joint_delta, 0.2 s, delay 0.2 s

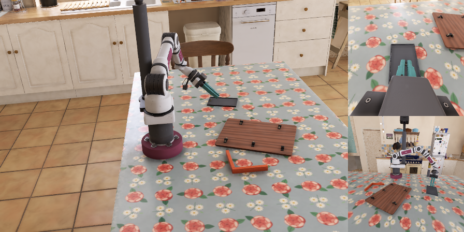R joints -77 67 70 -79 82 112, 287 404 39, 71 -33 -63, -42 -91 0, 6. Camera 46 -1306 819, 1 89 -46, 100 -4 -7

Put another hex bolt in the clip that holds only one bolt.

R601420562601444480494
